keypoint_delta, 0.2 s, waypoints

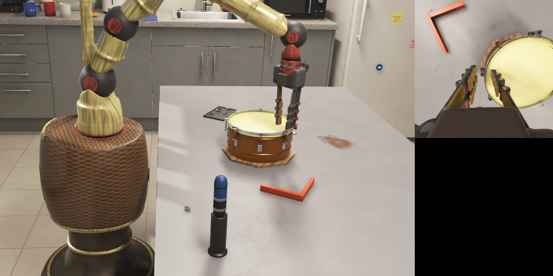R 269 532 1436, 0 100 1, -75 -1 66, 33. Base. Camera 694, 1 39 92, 100 -3 0

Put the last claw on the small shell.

R482487476509502514484500493 B500500500
